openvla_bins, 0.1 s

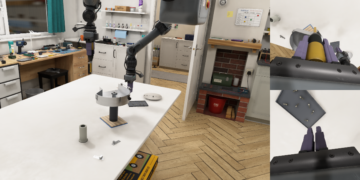R -37 4 1620, -5 94 33, -38 29 -88, 9. L -265 -223 1318, -5 94 33, 17 -32 93, 36. Base. Camera 652, 6 -94 -33

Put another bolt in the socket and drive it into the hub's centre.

131 135 131 127 156 138 26 124 125 130 128 128 128 74 128 128 128
